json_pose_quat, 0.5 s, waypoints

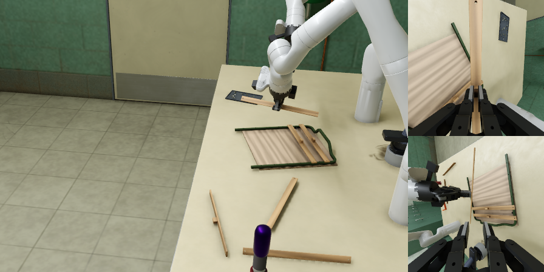R 398 -195 263, 1 71 -70, 1 -70 -71, 26. L 440 -40 173, -7 -64 -77, -18 -75 64, 7. Camera 543 1535 884, 9 -87 -48, -99 -12 3
{"right": {"position": [0.398, -0.195, 0.263], "rotation": [0.384, -0.923, -0.001, -0.005], "gripper": 0.026}, "left": {"position": [0.440, -0.040, 0.173], "rotation": [0.340, 0.935, -0.098, 0.001], "gripper": 0.007}}

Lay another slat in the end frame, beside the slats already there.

{"right": {"position": [0.400, -0.255, 0.300], "rotation": [0.386, -0.923, -0.003, -0.002]}, "left": {"position": [0.423, -0.038, 0.145], "rotation": [0.226, 0.928, -0.297, -0.001], "gripper": 0.000}}
